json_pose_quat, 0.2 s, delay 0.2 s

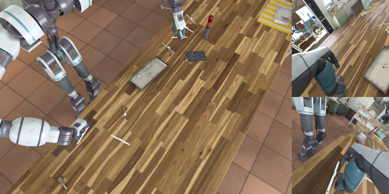R 447 -341 50, 0 1 -100, -19 98 0, 17, tips 24 32 133, 25 84 135, 9 54 93. L 603 520 282, 0 0 -100, -87 50 0, 17, tips 24 -32 134, 25 -85 135, 8 -54 93. Base. Camera 1118 -587 1469, -30 42 -86, 82 58 0
{"right": {"position": [0.447, -0.341, 0.050], "rotation": [0.002, -0.093, 0.996, 0.002], "gripper": 0.017, "thumb": [0.024, 0.032, 0.133], "index": [0.025, 0.084, 0.135], "middle": [0.009, 0.054, 0.093]}, "left": {"position": [0.603, 0.520, 0.282], "rotation": [0.001, 0.502, -0.865, -0.001], "gripper": 0.017, "thumb": [0.024, -0.032, 0.134], "index": [0.025, -0.085, 0.135], "middle": [0.008, -0.054, 0.093]}, "base": [0.000, 0.000, 0.000]}

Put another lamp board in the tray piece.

{"right": {"position": [0.448, -0.340, 0.039], "thumb": [0.024, 0.031, 0.133], "index": [0.025, 0.085, 0.135], "middle": [0.009, 0.054, 0.092]}, "left": {"gripper": 0.018, "thumb": [0.024, -0.032, 0.133]}}
